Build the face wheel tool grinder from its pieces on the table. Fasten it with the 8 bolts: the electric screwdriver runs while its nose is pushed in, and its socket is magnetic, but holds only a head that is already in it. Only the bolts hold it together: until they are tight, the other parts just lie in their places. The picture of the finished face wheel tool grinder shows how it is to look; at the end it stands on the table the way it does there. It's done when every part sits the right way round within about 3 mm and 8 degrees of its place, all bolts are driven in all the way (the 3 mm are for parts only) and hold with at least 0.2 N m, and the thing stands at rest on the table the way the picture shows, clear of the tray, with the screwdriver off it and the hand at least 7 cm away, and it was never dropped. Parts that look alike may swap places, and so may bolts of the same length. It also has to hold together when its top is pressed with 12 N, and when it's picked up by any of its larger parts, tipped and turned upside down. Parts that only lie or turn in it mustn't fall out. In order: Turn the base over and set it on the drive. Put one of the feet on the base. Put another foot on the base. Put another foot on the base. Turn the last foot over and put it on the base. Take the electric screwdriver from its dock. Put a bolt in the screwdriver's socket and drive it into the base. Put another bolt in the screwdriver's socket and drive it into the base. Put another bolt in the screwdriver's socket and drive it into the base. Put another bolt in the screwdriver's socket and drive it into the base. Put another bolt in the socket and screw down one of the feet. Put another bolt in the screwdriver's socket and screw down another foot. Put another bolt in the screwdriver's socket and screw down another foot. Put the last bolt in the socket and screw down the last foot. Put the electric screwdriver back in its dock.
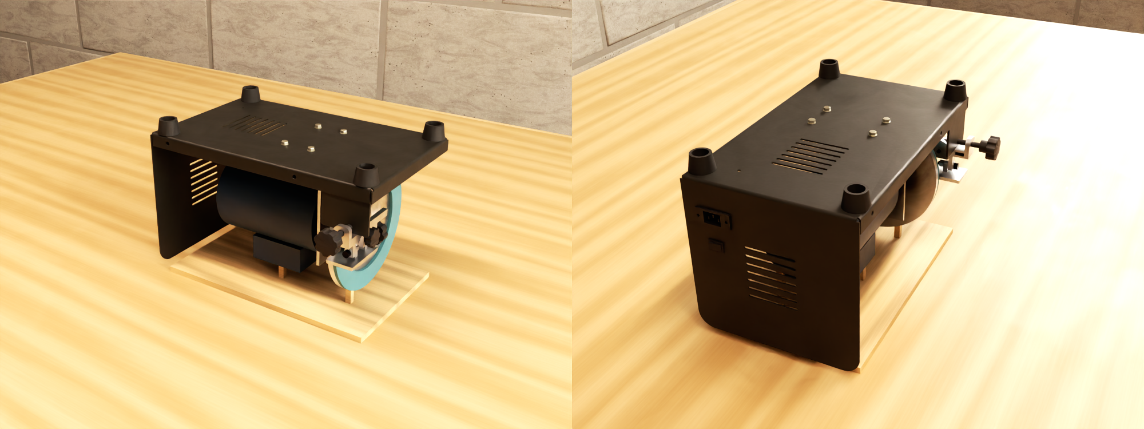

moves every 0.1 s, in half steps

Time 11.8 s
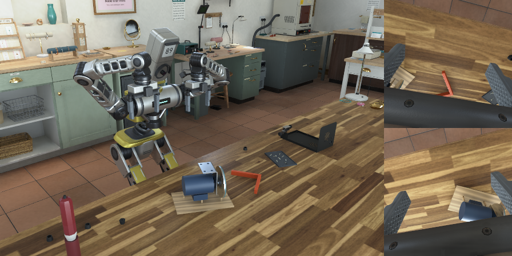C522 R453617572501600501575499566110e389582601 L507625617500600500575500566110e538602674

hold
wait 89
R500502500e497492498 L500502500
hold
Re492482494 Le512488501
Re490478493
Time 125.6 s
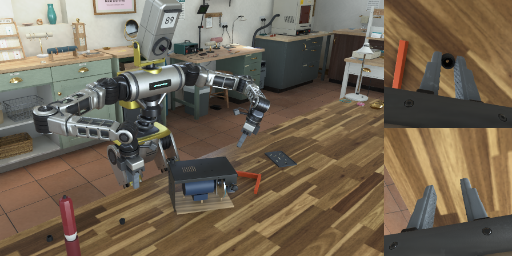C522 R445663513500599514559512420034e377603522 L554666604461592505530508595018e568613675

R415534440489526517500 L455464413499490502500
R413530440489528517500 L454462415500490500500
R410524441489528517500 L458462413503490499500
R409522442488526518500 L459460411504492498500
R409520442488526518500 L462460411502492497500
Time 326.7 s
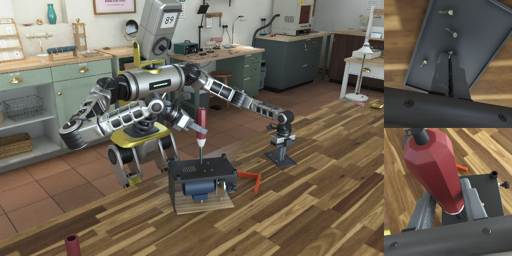C522 R511620541578556527534499406033e401614515 L609691618500600500590500544002e561632673

hold
hold
hold
hold
hold
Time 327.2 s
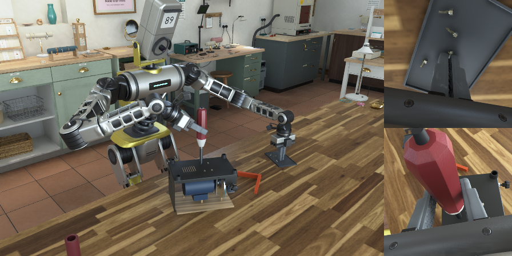C522 R511621541578556528534499406033e402614515 L609691618500600500590500544002e561632673

hold
R500510500
hold
hold
hold
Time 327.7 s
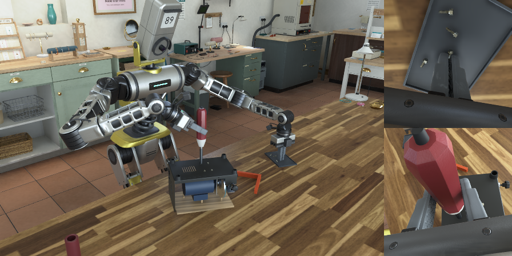C522 R511621541578556528534499406033e401614515 L609691618500600500590500544002e561632673

hold
hold
hold
hold
hold
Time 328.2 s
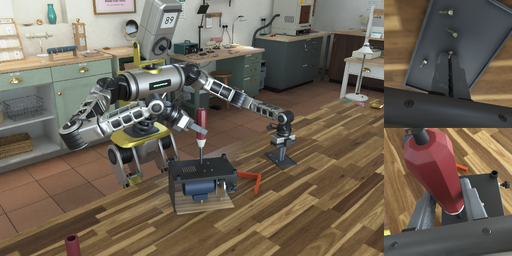C522 R511621541578556528534499406033e401614515 L609691618500600500590500544002e561632673

L497484498499498502500
R503510499 L495456494498494503500
L483442479494480513500
R502510501 L465454459489462524500
R501512498 L455468445486450531500e501504477
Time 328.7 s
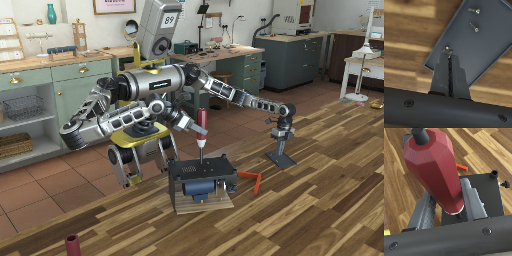C522 R511621541578557527534499406033e402614515 L603681613489599493578513561002e562631672

L452476443484446535500
L453480441482448536500
L455480442484448538500
L453478441487450540500
L452476443489452544500
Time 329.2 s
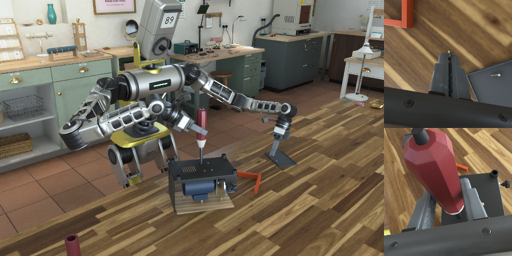C522 R511621541578556528534499406033e401614515 L591675597465588469532543585002e561635667

R500510500 L451474444493456549500
L451474447497458551500
L451472447498462552500
L453470448499464555500
L453470451500468556500
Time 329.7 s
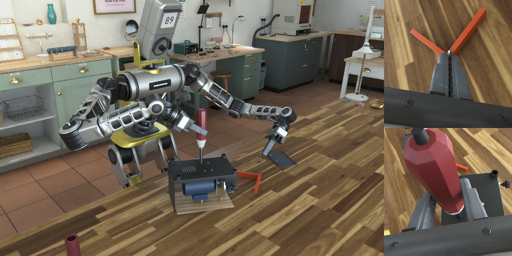C522 R511621541578556528534499406033e401614516 L578667583442564450478547586002e557640660

R503510499 L456470455502470557500
L456468455503472560500
L457468453501474562500
R500510500 L457468453500474560500
L458468455500474560500
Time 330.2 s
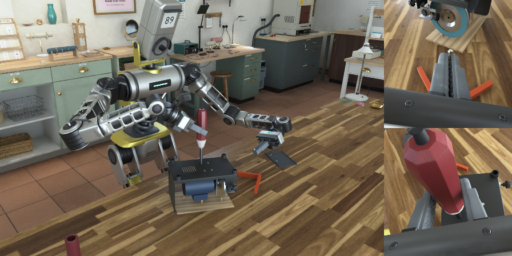C522 R511622541578556528535499406033e401614515 L566658571430529435438521575002e551647655

L458468455502478554500e465534495
L456468451502482547500
L460476453500488532500
L467484463500494514500
L481492478
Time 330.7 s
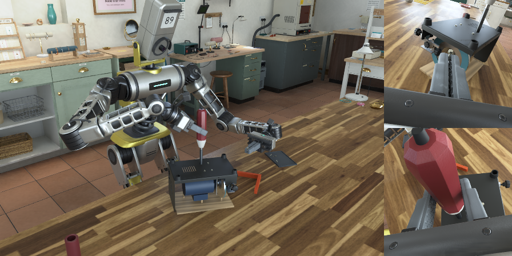C522 R511622541578556528534499406033e401614516 L556652560433509427426500568002e543655652

hold
hold
hold
L500500500
hold
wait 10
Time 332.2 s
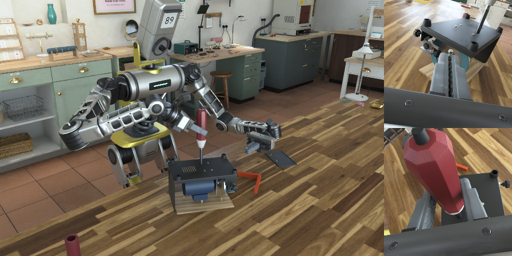C522 R511622541578556528534499406033e401614516 L555652560433509427426500568002e542655652

hold
hold
hold
hold
R503490499
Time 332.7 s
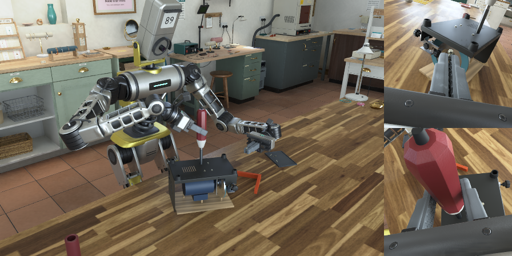C522 R511621541578556528534499406033e401614516 L555652560433509427426500568002e542655652

R503462499
R524444504500494500500
R553434507498488499500
R580444511497482498500
R592452514497480498500
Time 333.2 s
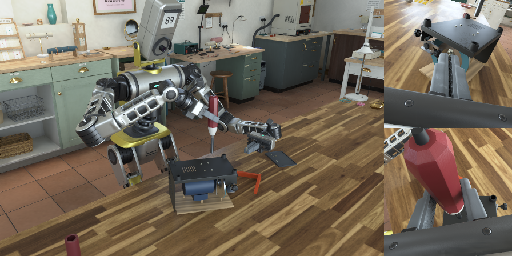C522 R524608543574557535543498410033e416610513 L555652560433509427426500568002e542655652

R596460522498484499500
R597468528499490497500
R597482535499500497500
R596494544501508498500
R589506551503518499500 L500500500
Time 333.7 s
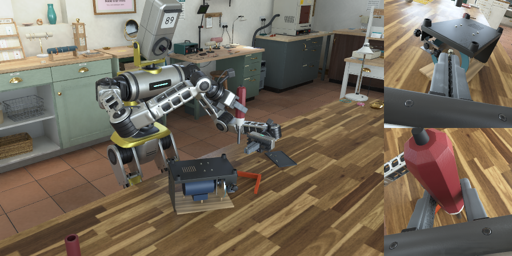C522 R550603552573557537546498411033e444604519 L555652560433509427426500568002e542655652

R577520550504524501500
R553528539503522499500
R526530522502514497500
R509522508
hold
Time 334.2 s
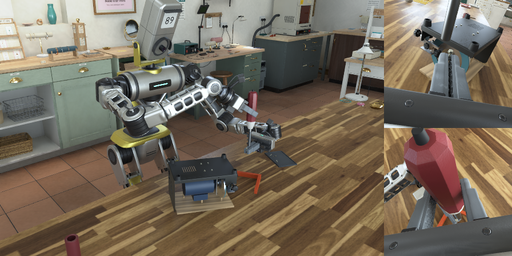C522 R560610559578556528534500406033e453605524 L555652560433509427426500568002e542655652

R500500500500500500500
hold
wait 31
R497498501
R495502504
R493506507
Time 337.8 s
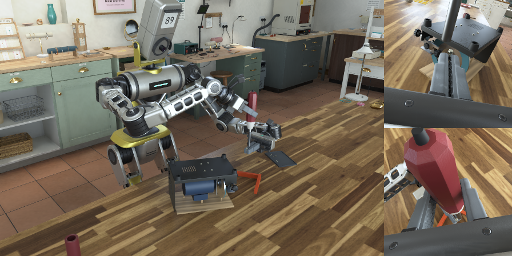C522 R559611560578557528534500406033e453605524 L555652560433509427426500568002e542655652

R492508509
R492506509
R495504504
R499502502
R500502500
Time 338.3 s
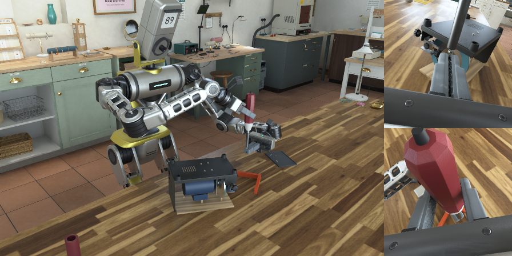C522 R558612561578557528534500406033e452606523 L555652560433509427426500568002e542655652

R499502502
hold
R500500500
R500500500
R499500502
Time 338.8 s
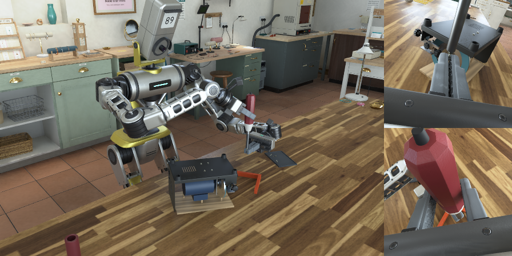C522 R558613561578557528534500406033e452606523 L555652560433509427426500568002e542655652

L500498500
R498500499
R498502499
R500506500
R499508502
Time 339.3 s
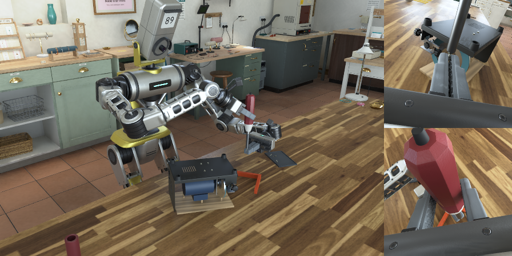C522 R558614561578556528534500406033e451607523 L555652560433510427426499568002e543655652

R499510502
hold
R500506500502500501500
R500506500
R502506501
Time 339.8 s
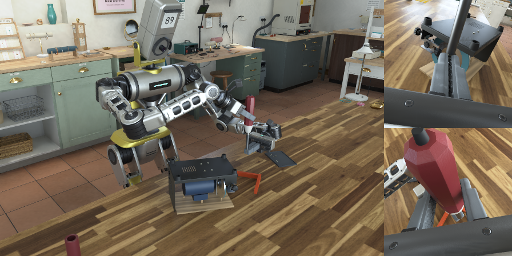C522 R558615561578556528534500406033e451607523 L555652560433510427426499568002e543655652

hold
R501506503
hold
R502506501
R502506501
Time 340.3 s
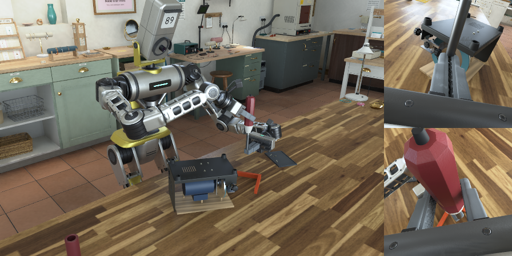C522 R558615561578556528534500406033e451608523 L555652560433510427426500568002e543655652

R501504503
R499498502
R499492502
R500494500 L500498500
R499496502 L500498500
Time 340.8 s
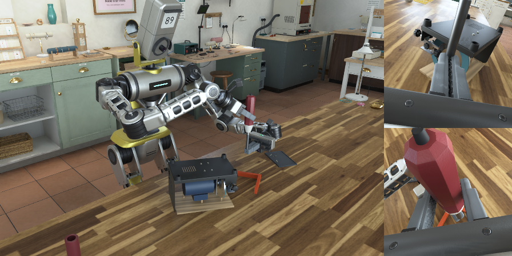C522 R558614561578556528534500406033e451607523 L555652560432509427426500568002e543655652

hold
R499498502
hold
hold
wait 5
L500500500500498500500
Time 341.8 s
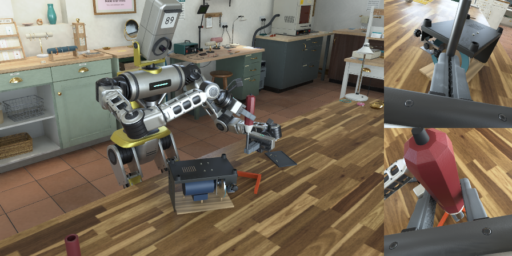C522 R558614561578556528534500406033e451607523 L555652560433509427426500568002e543655652

hold
hold
hold
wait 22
L500500500500500500515
hold
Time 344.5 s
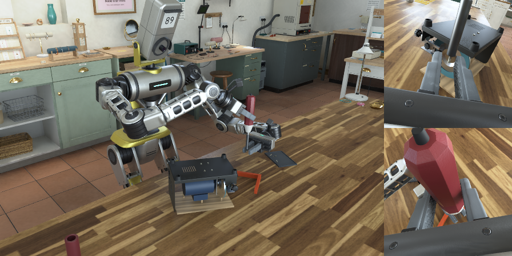C522 R558614561577557528534500406033e452607523 L555652560433509426426500567017e542655652

hold
L511504515499502497500
L530508535499502494500
R495490489 L540516544496506478500
R489480473 L538524540492514456500
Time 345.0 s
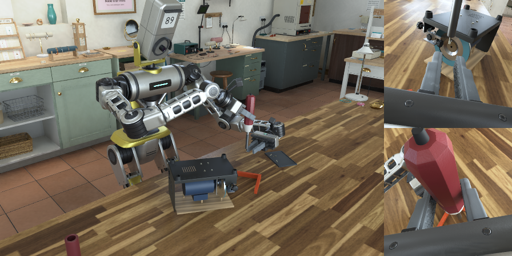C522 R558613560577557528534500406033e451607523 L562654567432515428429510570017e545653654

R481476446500498500500 L532528534491520443500
R473480423500496500500 L527530531491522438496
R468484408500494500500 L527530531490524437500
R466486404500494500500 L529528532490526437500
R468486405501496498500 L531528533490526440500
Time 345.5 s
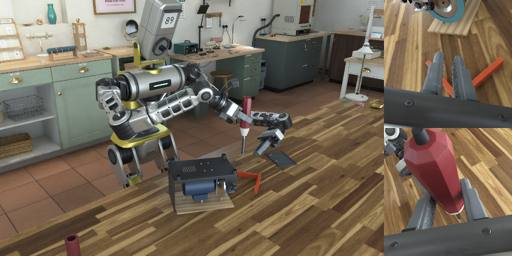C522 R550609538576557532538500408033e443606519 L570662575436547440463549579013e552646657

R468486408499496497500 L532528534493530442497
R469492414498496499500 L534526535494534445500
R471502422500496500500 L536524536494536445500
R480514445 L536524539496538446500
R491524474 L538524540499540448500
